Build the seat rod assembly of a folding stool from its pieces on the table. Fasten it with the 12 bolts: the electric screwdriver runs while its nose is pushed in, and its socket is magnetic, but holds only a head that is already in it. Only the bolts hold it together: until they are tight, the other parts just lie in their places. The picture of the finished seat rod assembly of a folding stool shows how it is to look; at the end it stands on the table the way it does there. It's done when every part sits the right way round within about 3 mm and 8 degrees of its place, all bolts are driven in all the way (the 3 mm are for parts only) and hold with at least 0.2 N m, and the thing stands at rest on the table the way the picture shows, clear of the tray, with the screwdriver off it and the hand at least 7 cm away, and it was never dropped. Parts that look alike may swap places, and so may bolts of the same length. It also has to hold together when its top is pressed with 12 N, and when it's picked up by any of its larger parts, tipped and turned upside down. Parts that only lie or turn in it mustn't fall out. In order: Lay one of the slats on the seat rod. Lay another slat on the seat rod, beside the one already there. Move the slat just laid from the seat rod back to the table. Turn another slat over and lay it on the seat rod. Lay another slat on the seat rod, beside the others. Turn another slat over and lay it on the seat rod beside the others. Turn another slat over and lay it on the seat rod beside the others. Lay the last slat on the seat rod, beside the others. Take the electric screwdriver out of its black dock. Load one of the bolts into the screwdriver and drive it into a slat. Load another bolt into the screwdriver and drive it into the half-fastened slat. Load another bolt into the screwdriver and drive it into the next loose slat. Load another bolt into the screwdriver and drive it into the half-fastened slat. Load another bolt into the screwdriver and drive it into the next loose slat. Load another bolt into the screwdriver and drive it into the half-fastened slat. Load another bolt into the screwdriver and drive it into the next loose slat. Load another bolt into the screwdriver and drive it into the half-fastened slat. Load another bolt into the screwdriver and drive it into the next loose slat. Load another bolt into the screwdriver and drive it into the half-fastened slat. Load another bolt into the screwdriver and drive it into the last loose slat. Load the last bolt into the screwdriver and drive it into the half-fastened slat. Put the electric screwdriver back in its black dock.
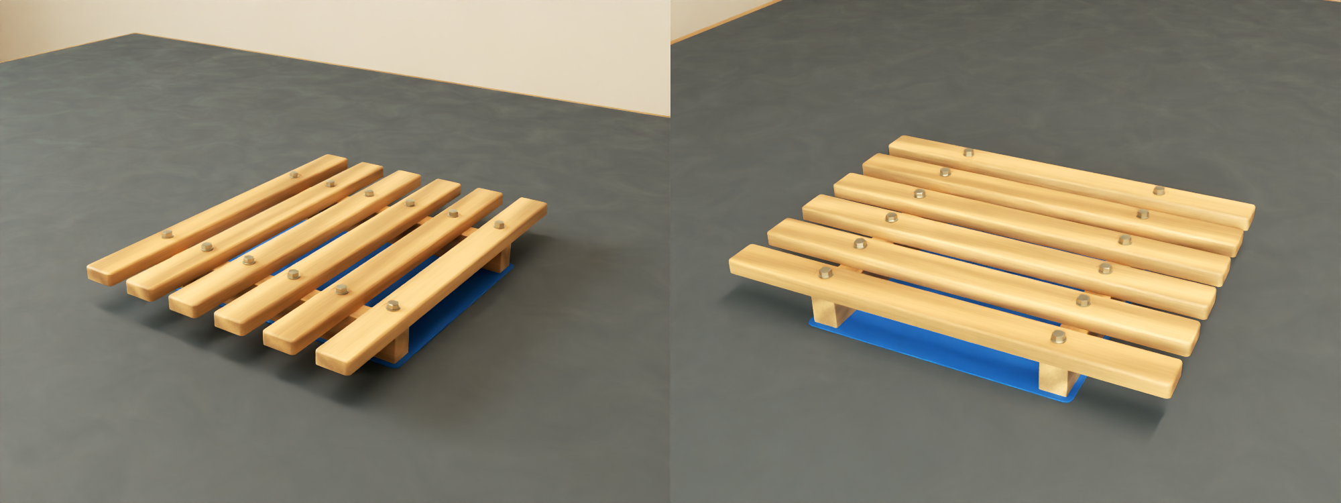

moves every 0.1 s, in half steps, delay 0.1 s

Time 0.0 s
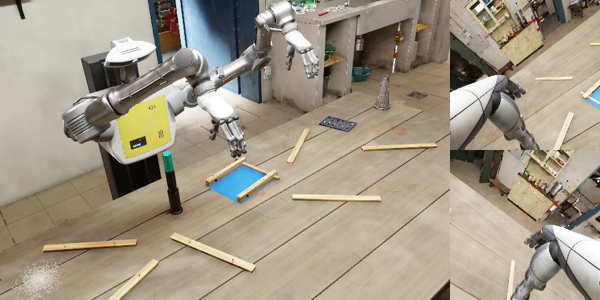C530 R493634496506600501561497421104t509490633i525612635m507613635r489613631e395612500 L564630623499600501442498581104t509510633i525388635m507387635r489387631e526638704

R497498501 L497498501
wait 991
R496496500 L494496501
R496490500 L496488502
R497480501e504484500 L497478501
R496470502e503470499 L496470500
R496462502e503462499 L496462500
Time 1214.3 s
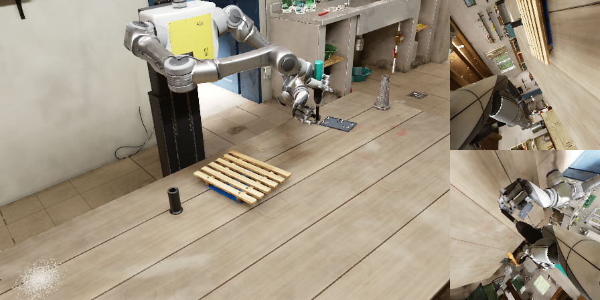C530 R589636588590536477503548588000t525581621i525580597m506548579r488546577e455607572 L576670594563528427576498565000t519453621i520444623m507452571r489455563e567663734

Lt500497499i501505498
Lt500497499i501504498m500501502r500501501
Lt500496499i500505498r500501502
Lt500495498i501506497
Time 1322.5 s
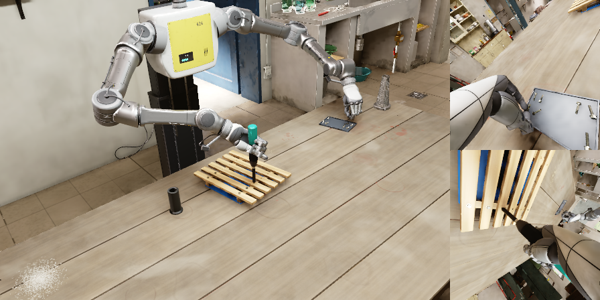C530 R521673538569535437544548576000t525582620i525578592m506549579r488546577e390630565 L633708672500600502482498598000t518460622i519438624m507453580r489457571e579630766

R497508501
hold
R494508501
hold
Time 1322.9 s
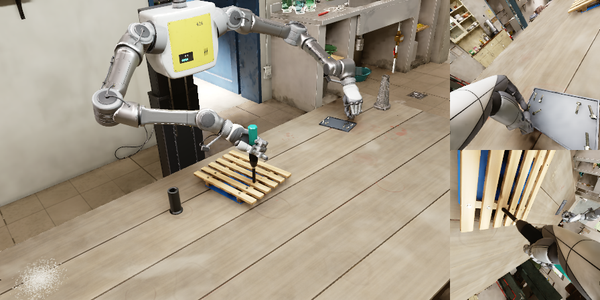C530 R522673538569535437544548576000t525582620i525578592m506549579r488546577e390630565 L633708672500600502482498598000t518460622i519438624m507453580r489457571e579630766

hold
hold
hold
hold
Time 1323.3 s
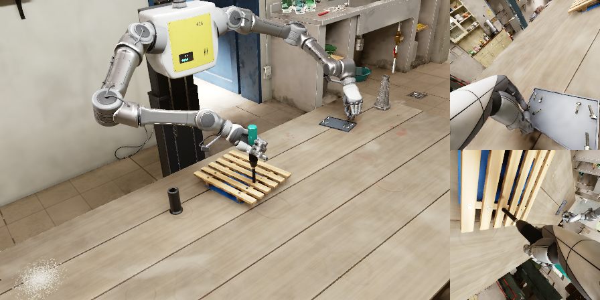C530 R521673538569535437544548576000t525582620i525578592m506549579r488546577e390630565 L633708672500600502482498598000t518460622i519438624m507453580r489457571e579630766

R497508501
hold
R494508501
hold
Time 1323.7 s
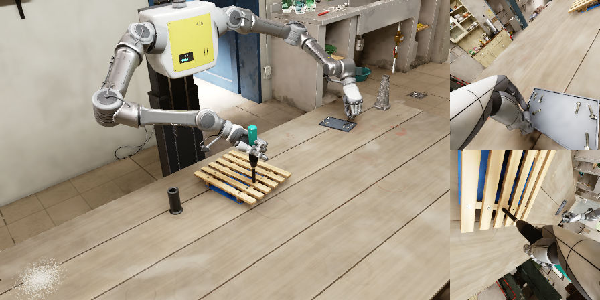C530 R521674538569535437544548576000t525582620i525578592m506549579r488546577e390630565 L633708672500600502482498598000t518460622i519438624m507453580r489457571e579630766

R496508500
R497508501
hold
hold
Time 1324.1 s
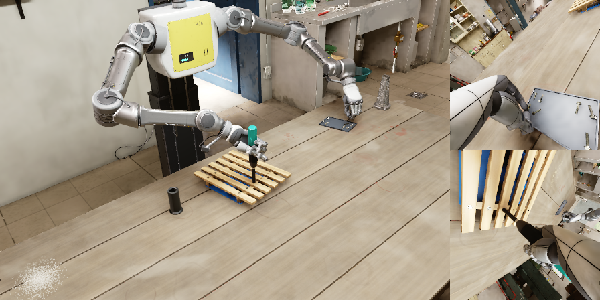C530 R521674538569535437544548576000t525582620i525578592m506549579r488546577e390630565 L633708672500600502482498598000t518460622i519438624m507453580r489457571e579630766

R497508501
hold
L496498500
L489508498500502500500
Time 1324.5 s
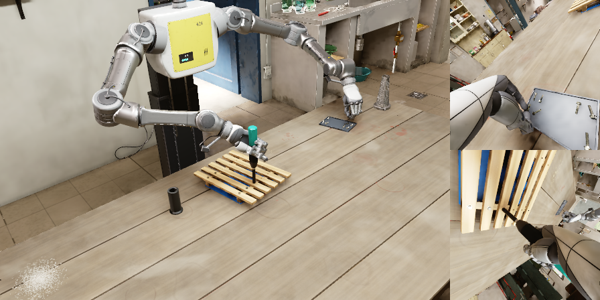C530 R521674538569535437544548576000t525582620i525578592m506549579r488546577e390631565 L633708672500600502482498598000t518460622i519438624m507453580r489457571e579630766

L482520495500504500500
L483524494500504500500
L486524496
L492518497500502500500
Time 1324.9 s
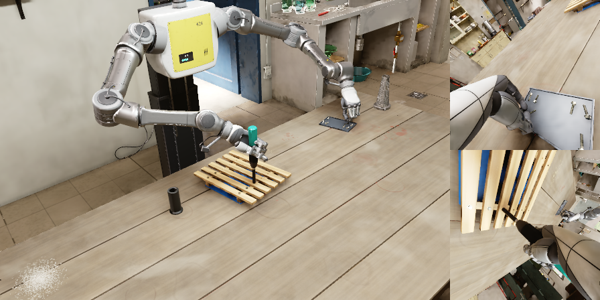C530 R521674538569535437544548576000t525582620i525578592m506549579r488546577e390631565 L631711671500600502484498599000t518460622i519438624m507453580r489457571e578633765

L496512500
L497506501
L497504501
L497502501
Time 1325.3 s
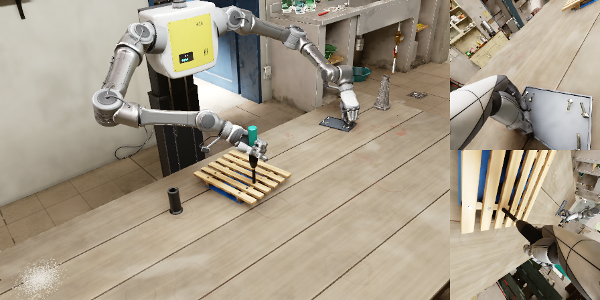C530 R521674539570535437544548576000t525582620i525578592m506549579r488546577e390630565 L630715671500600502485498599000t518460622i519438624m507453580r489457571e578635764

L497500501
L497500501
hold
L497500501
Lt500498499i500502499r500500499
Lt501494498i501506498m500500497r500500497
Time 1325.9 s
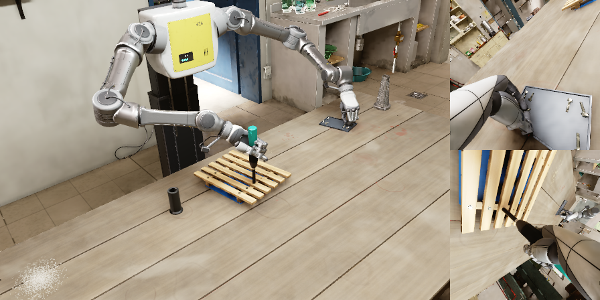C530 R521674538569535437544548576000t525582620i525578592m506549579r488546577e390631565 L630716671500600502485498599000t518460622i519438623m507453580r489457571e578635764

Lt501491497i502509496r500500497
Lt500492498m500500496r500500497
Lt500496499i500504499m500500497r500500497
R496504500 Lt500494498i500505498m500500497r500500497
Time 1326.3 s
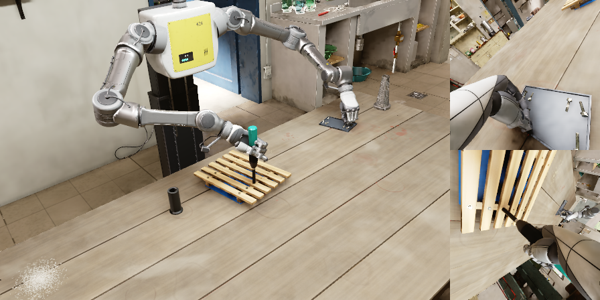C530 R521674538569535437544548576000t525582620i525578592m506549579r488546577e390631565 L630716671500600502485498599000t519456621i520442622m507453576r489456568e578635764

R496500502 Lt500494498i500506498m500500497r500500497
R497496505498498499500 Lt500493497i501507497m500500497r500499497
R497494505498496499500 Lt500493497m500500497r500499497
R498494503498494499500 Lt500492497m500500497r500499497
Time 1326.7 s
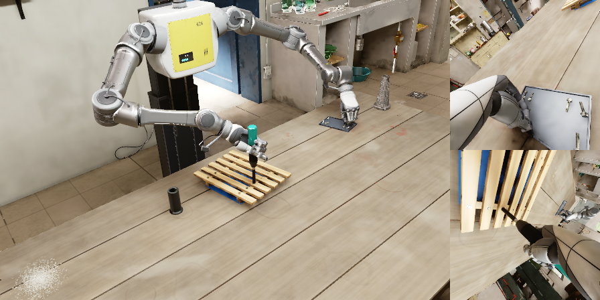C530 R521673539570535438543549576000t525582620i525578592m506549579r488546577e390630565 L630716671500600502485498599000t519456621i520443622m507453572r489456564e578635764

R499492502 Lt500492497m500500497
R499490502 Lt500492497m500499497r500499498
R498490503 L497494501t500492497
R497492505 L497488501t500492497m500499499r500498499
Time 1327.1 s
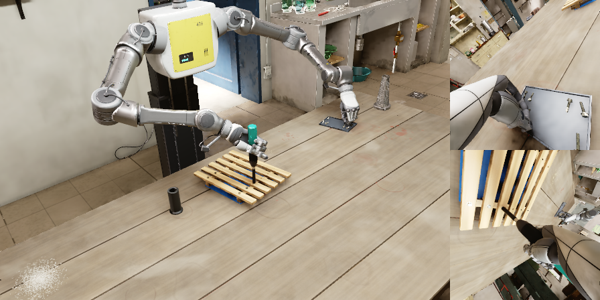C530 R522672539572533439542549576000t525582620i525578592m506549579r488546577e390628564 L630716671500600502485498599000t519456621i520443622m507452568r489455561e578635764

R493494503 L499482502t500492497
R493494500 L499474502t500493497
R497492501 L498466503t500493497
R501492503 L498466503t500493497
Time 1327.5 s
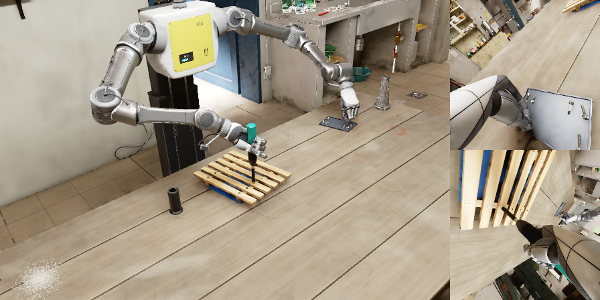C530 R521672539572533439542549576000t525582620i525578592m506549579r488546577e389628564 L630712671500600502485498599000t519456622i520443623m507452568r489453560e578633765

Lt500493497
L497494501t500493497
Lt500493497
Lt500493497
Lt500493497
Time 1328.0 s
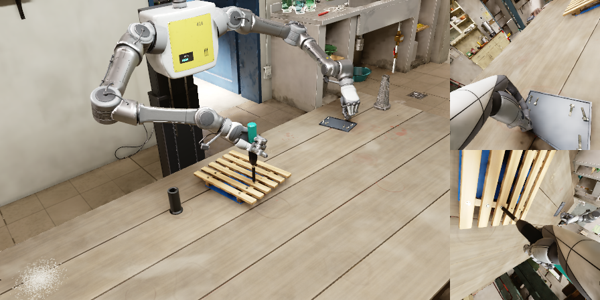C530 R521671539572533439542549576000t525582620i525578592m506549579r488546577e389627564 L630708671500600502485498599000t519456622i520443623m507452568r489453560e578630766

Lt500493497
Lt500492497
Lt500492497
Lt500493497
Lt500493497
Lt500493497
Lt500493497
Lt500493497
Lt500493497
Lt500493497
Lt500493497
Lt500493497
Lt500493497
Lt500493497
Lt500493497
Lt500493497
Lt500493497
Lt500493497
Lt500493497
Lt500493497
Lt500493497
Lt500493497
Lt500493497
Lt500493497
Lt500492496
Lt500492496
Lt500492496
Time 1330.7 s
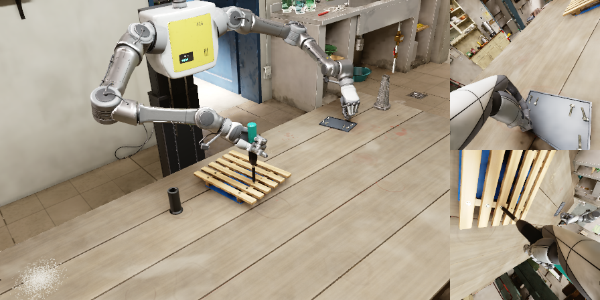C530 R521671539572533439542549576000t525582620i525578592m506549579r488546577e389627564 L630708671500600502485498599000t519456622i520443623m507452568r489453560e578630766

Lt500492497
Lt500492497
Lt500492496
Lt500493496
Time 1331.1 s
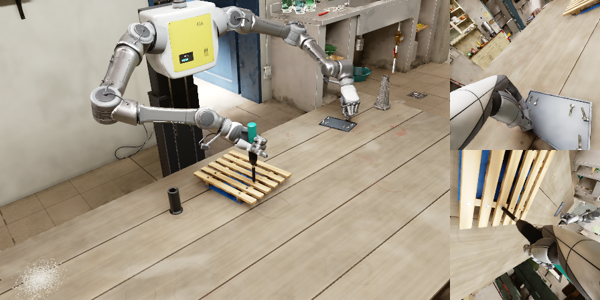C530 R521671539572533439542549576000t525582620i525578592m506549579r488546577e389627564 L630708671500600502485498599000t519455622i520443623m507452568r489453560e578630766

Lt500493496
Lt500492496i501506497
Lt500492496
Lt500492496
Lt500492496
Lt500492496
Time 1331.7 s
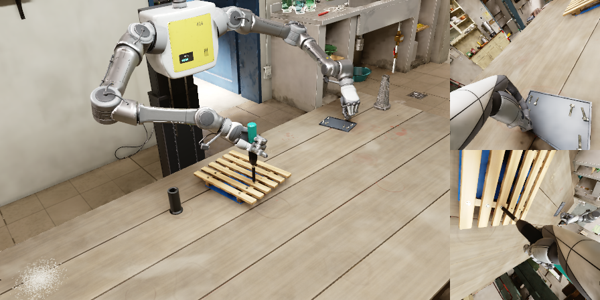C530 R521671539572533439542549576000t525582620i525578592m506549579r488546577e389627564 L630708671500600502485498599000t519456622i520443623m507452568r489453560e578630766

Lt500492496
Lt500492496
Lt500492496
Lt500492496
Lt500492496
Lt500492496
Lt500492496
Lt500492496
Lt500492496
Lt500492496
Lt500492496
Lt500492496
Lt500492496
Lt500492496
Lt500492496
Lt500492496
Lt500492496
Lt500492496
Lt500492496
Lt500492496
Lt500492496
Lt500492496
Lt500492496
Lt500492496
Lt500492496
Lt500492496
Lt500492496
Lt500492496
Lt500492496
Lt500492496
Lt500492496
Lt500492496
Lt500492496
Lt500492496
Lt500492496
Lt499492496
Lt499492496
Lt499492496
Lt499492496
Lt499492496
Lt499492496
Lt499492496
Lt499492496
Lt499492496
Lt499492496
Lt499492496
Lt499492496
Lt499492496
Lt499492496
Lt499492496
Lt499492496
Lt499492496
R496492502 L497488501t499492496
R496482502 L498472499t499492496
R499470502 L489462488497504493500t499492496
R502458504 L473460468494510484500t499492496
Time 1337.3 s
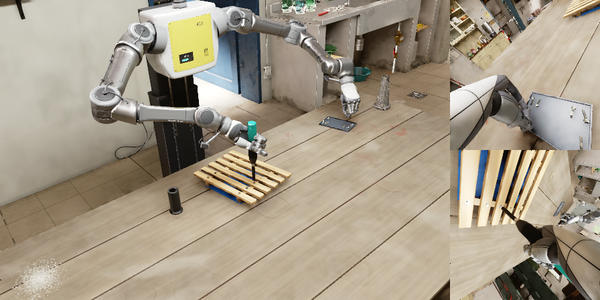C530 R521670539572533439542549576000t525582620i525578592m506549579r488546577e389627564 L630706671500600502485498599000t519456622i520443623m507452568r489453560e579629767

R512450510502498501500 L460464455492516478500t499492496
R526446519502496501500 L455470447490518475500t499492496
R536448525502496501500 L453476444488520474500t499492496
R543450530502496501500 L454478442488520474500t499492496
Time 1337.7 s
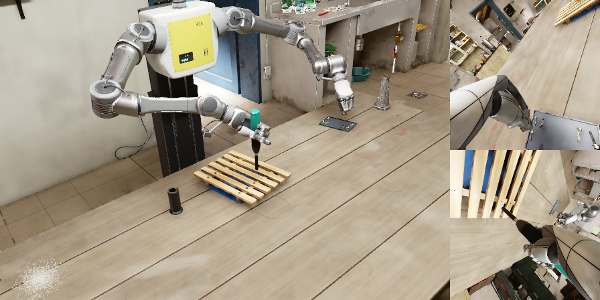C530 R526659542573533440541549577000t525582620i525578592m506549579r488546577e392621562 L622698660517598494498506600000t519456622i520443623m507452568r489453560e578630768

R543452530502494501500 L456476443488518474500t499492496
R543452533502494501500 L455474445490520472500t499492496
R542452531502494501500 L454476446490520472500t499492496
R542452531501494498500 L454478446488520471500t499492496
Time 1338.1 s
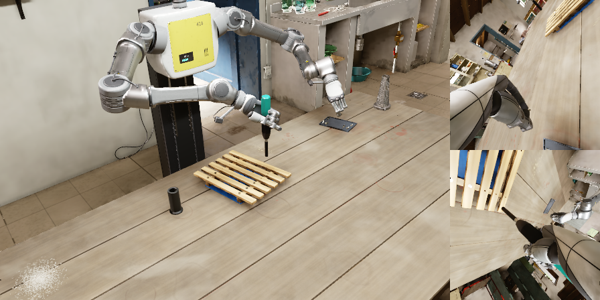C530 R536649548575534443537549579000t525582620i525578592m506549579r488546577e400616560 L614692647535592483515512598000t519456621i520443622m507452568r489453560e575639766

R543454530501494498500e547486497 L456478446488520474500t499492496
R544452528502494501500 L456476446488520474500t499492496
R544452528 L455476445488518474500t499492496
R544454531502496501500 L456478446490518472500t499492496i501505498
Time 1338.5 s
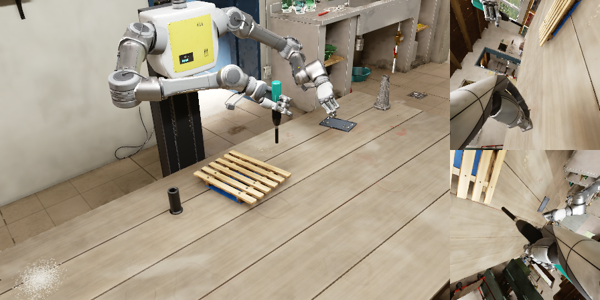C530 R546639554577534446534549580000t525582620i525578592m506549579r488546577e410612559 L605686634550581470532515594000t519456621i520443622m507452568r489453560e572648761

R543454533500494500500 L457478444490520472500t499492496
R542454531500494500500 L457478444488520474500t499492496
R540454530502494501500 L456480446488520474500t499492496
R542454531502494501500 L455482447490520472500t499492496
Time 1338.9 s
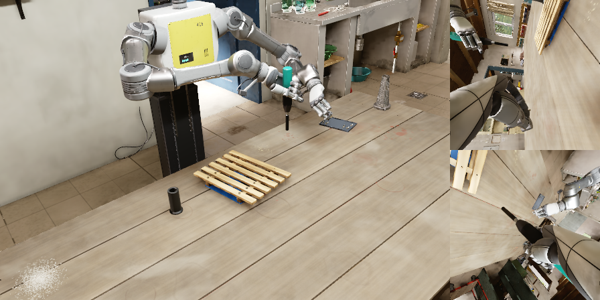C530 R557630561580533449531549581000t525582620i525578592m506549579r488546577e420606559 L596681621560567456547514587000t519456621i520443623m507452568r489453560e570656753

R543452530502494501500 L456480446488520471500t499492496
R543450530502494501500 L458480447488520474500t499492496
R543452533 L458478447488520474500t499492496
R544456535500496500500 L456476446488520474500t499492496
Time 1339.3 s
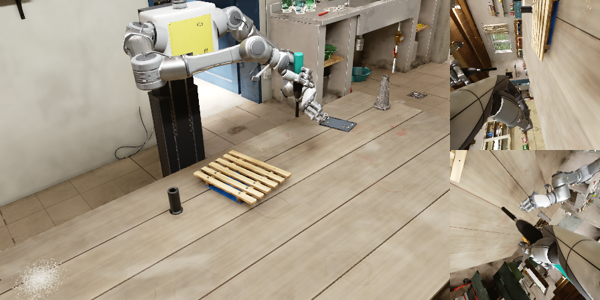C530 R567620567581534453528549583000t525582620i525578592m506549579r488546577e431599561 L587676608565550442562509578000t519456621i520443623m507452568r489453560e568661745

R544466538500496500500 L459478450488518474500t499492496
R546474544 L461482453490518475500t499492496
R545484545502498501500 L468484461492516478500t499492496
R542494546 L478488472495510485500t499492496
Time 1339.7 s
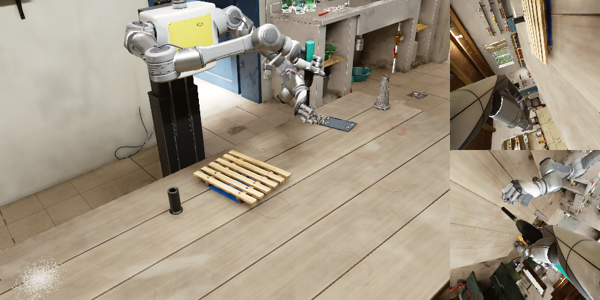C530 R578614576583534455526549583000t525582620i525578592m506549579r488546577e442595565 L578671597564533431573501568000t519456621i520443623m507452568r489453560e566664737

R537498543 L485492486495506492500t499492496
R528500537 Lt499492496
R518504528 L497498501t499492496
R506510516 Lt499492496
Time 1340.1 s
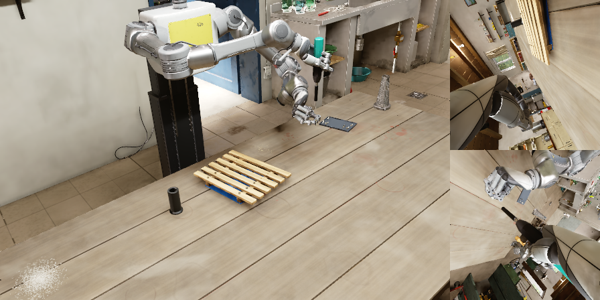C530 R586615583583534455525549584000t525582620i525578592m506549579r488546577e452595569 L576670594563528427576499565000t519456621i520443623m507452568r489453560e566665734

R498510506 Lt499492496
Lt499492496
Lt499492496
Lt499492496
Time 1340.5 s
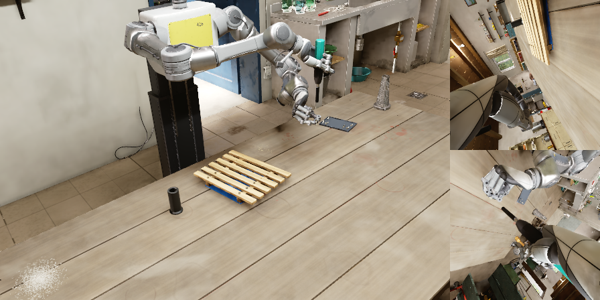C530 R587617585583534455525549584000t525582620i525578592m506549579r488546577e454597570 L576670594563528427576499565000t519456621i520443623m507452568r489453560e566665734

Lt499492496
Lt499492496
Lt499492496
Lt499492496
Lt499492496
Lt499492496
Lt499492496
Lt499492496
Lt499492496
Lt499492496
Lt499492496
Lt499492496
Lt499492496
Lt499492496
Lt499492496
Lt499492496
Lt499492496
Lt499492496
Lt499492496
Lt499492496
Lt499492496
Lt499492496
Lt499492496
Lt499492496
Lt499492496
Lt499492496
Lt499492496
Lt499492496
Lt499492496
Lt499492496
Lt499492496
Lt499492496
Lt499492496
Lt499492496
Lt499492496
Lt499492496
Lt499492496
Lt499492496
Lt499492496
R494500501 Lt499492496
R494514501500500500500 Lt499491496
R496532500 Lt499491496
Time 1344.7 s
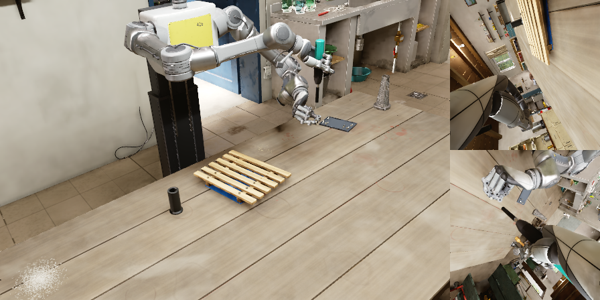C530 R587617585583534455525549584000t525582620i525578592m506549579r488546577e454597570 L576670594563528427576499565000t519456621i520443623m507452568r489453560e566665734

R496548502 Lt499492496
R496554502 Lt499492496
R496546502 Lt499492496
R495530504 Lt499492496
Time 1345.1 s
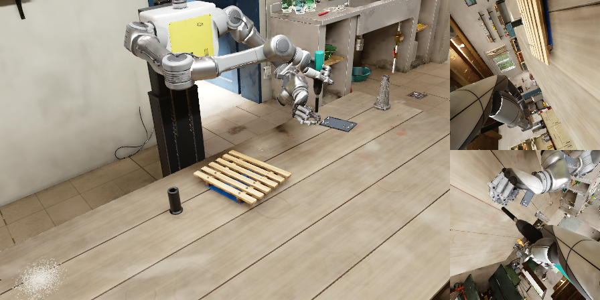C530 R587628585583534455526549583000t525582620i525578592m506549579r488546577e453604571 L576670594563528427576499565000t519455622i520443623m507452568r489453560e566665734

R495512504 Lt499492496
Lt499492496
Lt499492496
Lt499492496
Lt499492496
Lt499492495
Lt499492495
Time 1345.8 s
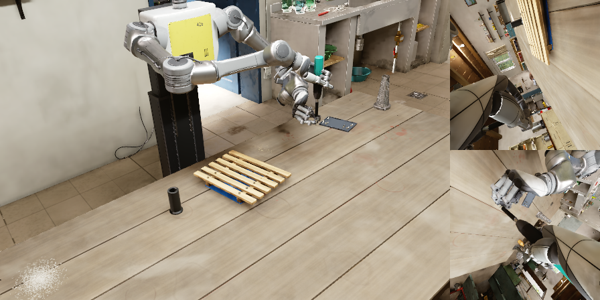C530 R587632585583533455526549583000t525582620i525578592m506549579r488546577e453607571 L576670594563528427576499565000t519455622i520443623m507452568r489453560e566665734

Lt499492496
Lt499491496
Lt499491496
Lt499491495
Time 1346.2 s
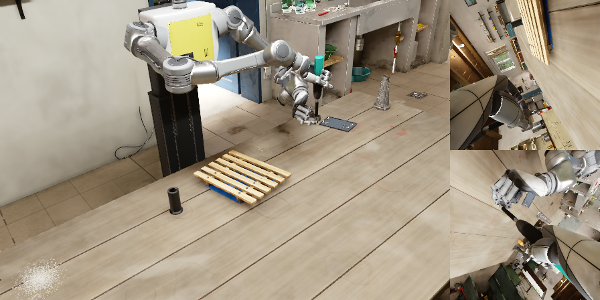C530 R587631585583533455526549583000t525582620i525578592m506549579r488546577e453607571 L576670594563528427576499565000t519456621i520443622m507452568r489453560e566665734

Lt499492495
Lt499492495
Lt499491496
Lt499491496
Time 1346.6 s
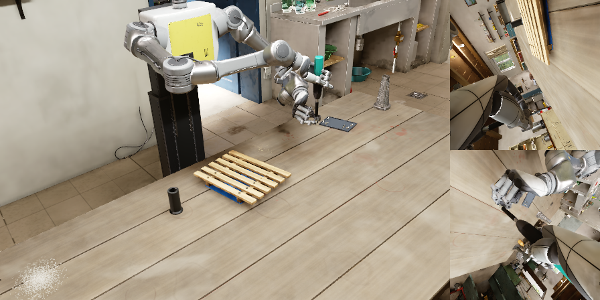C530 R587631585583533455526549583000t525582620i525578592m506549579r488546577e453607571 L576670594563528427576499565000t519456621i520443622m507452568r489453560e566665734

Lt499491496
Lt499491495
Lt499491495
Lt499491495
Lt499491495
Lt499491495
Lt499491495
Lt499491495
Lt499491495
Lt499491495
Lt499491496
Lt499491496
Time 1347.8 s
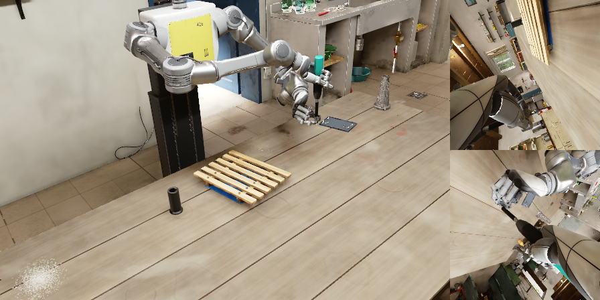C530 R587631585583533455526549583000t525582620i525578592m506549579r488546577e453607571 L576670594563528427576499565000t519456621i520443622m507452568r489453560e566665734

Lt499491495
Lt499491495
Lt499492495
Lt499491495
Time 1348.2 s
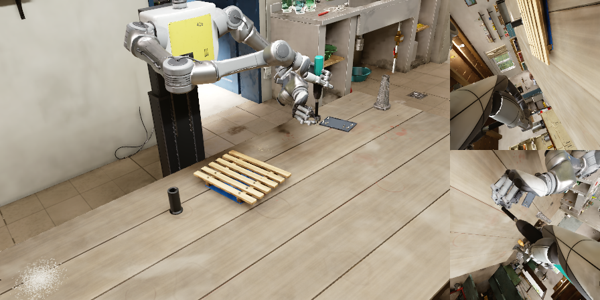C530 R587631585583533455526549583000t525582620i525578592m506549579r488546577e453607571 L576670594563528427576499565000t519455621i520443623m507452568r489453560e566665734

Lt499491495
Lt499491496
Lt499491496
Lt499491496
Lt499491495
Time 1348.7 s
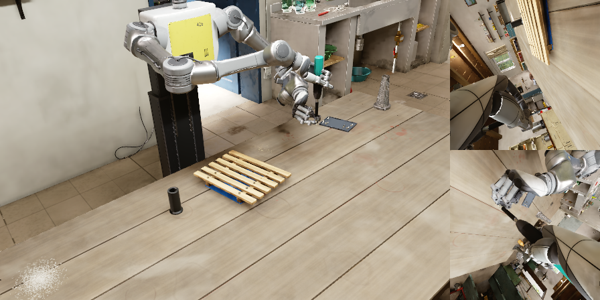C530 R587631585583533455526549583000t525582620i525578592m506549579r488546577e453607571 L576670594563528427576499565000t519456621i520443623m507452568r489453560e566665734

Lt499491495
Lt499491495
Lt499491495
Lt499491495
Lt499491495
Lt499491495
Lt499491495
Lt499491495
Lt499491495
Lt499491495
Lt499491495
Lt499491495
Lt499491495
Lt499491495
Lt499491495
Lt499491495
Lt499491495
Lt499491495
Lt499491495
Lt499491495
Lt499491495
Lt499491495
Lt499491495
Lt499491495
Lt499491495
Lt499491495
Lt499491495
Lt499491495
Lt499491495
Lt499491495
Lt499491495
Lt499491495
Lt499491495
Lt499491495
Lt499491495
Lt499491495
Lt499491495
Lt499491495
Lt499491495
Lt499491495
Lt499491495
Lt499491495
Lt499491495
Lt499491495
Lt499491495
Lt499491495
Lt499491495
Lt499491495
R496496502502498501500 Lt499491495
R498500503502488501500 Lt499491495
R501502506502476501500 Lt499491495
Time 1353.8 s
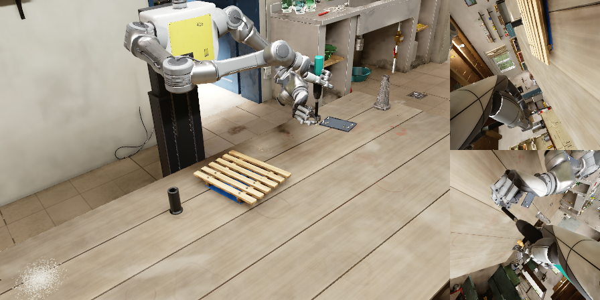C530 R587632586584534457524549584000t525582620i525578592m506549579r488546577e453607571 L576670594563528427576499565000t519456621i520443623m507452568r489453560e566665734

R501504506502470501500 Lt499491495
R500502507502470501500 L497496501t499491495
R500502507502470501500 Lt499491495
R502502508502470501500e519510512 Lt499491495
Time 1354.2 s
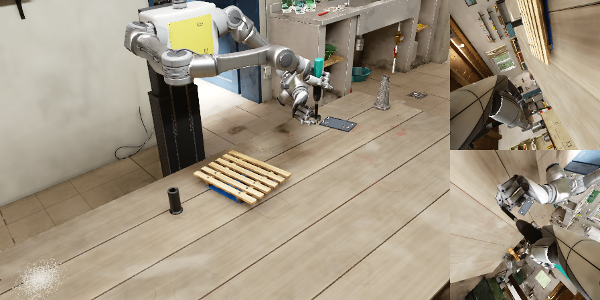C530 R588633587590533473508548587000t525582620i525578592m506549579r488546577e453600570 L576670594563528427576499565000t519456621i520443623m507452568r489453560e566664734

R501504510502470501500 Lt499491495e498498496
R500502512502472501500i500497497 Lt499491495
R497500508502482501500 Lt499491495
R497504505502492501500 L494500501t499491495
